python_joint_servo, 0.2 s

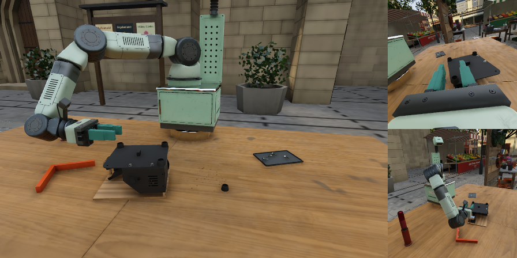R joints 51 82 25 73 30 97 34, 415 -134 142, -14 99 -4, 99 14 -1, 36. Camera 934 229 353, -92 -21 -32, -22 97 0
arm.servo_j([0.888, 1.423, 0.434, 1.278, 0.530, 1.691, 0.600])
arm.gripper.move(0.036)

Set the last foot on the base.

arm.servo_j([0.880, 1.405, 0.433, 1.295, 0.523, 1.670, 0.592])
arm.gripper.move(0.040)
